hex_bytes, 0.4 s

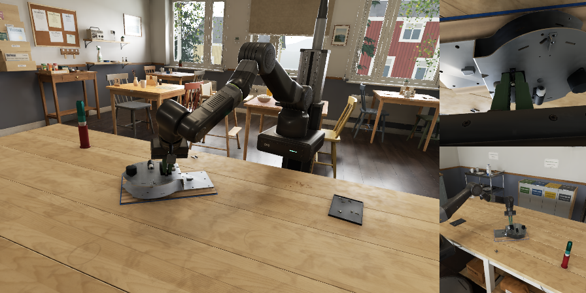R -155 376 806, -16 89 42, -95 -3 -30, 6. Base. Camera 1227, 2 34 94, 100 -5 0

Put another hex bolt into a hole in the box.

7F880F83B800800800F7C800800800
